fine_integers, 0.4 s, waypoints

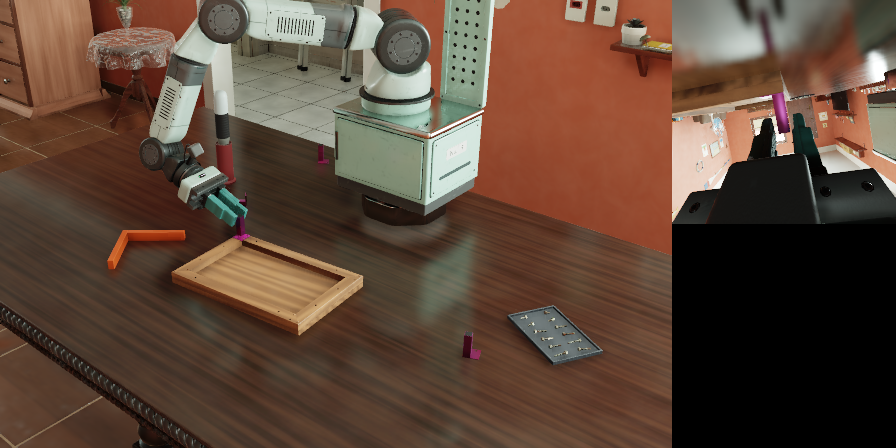R 364 -164 66, -9 90 -42, -100 -10 1, 22. Camera 1365 983 815, -67 -58 -46, -65 76 0
36411,-16410,6553,-16023,14662,10400,2186

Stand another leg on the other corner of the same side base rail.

36150,-17615,8817,-15713,15701,10835,3986
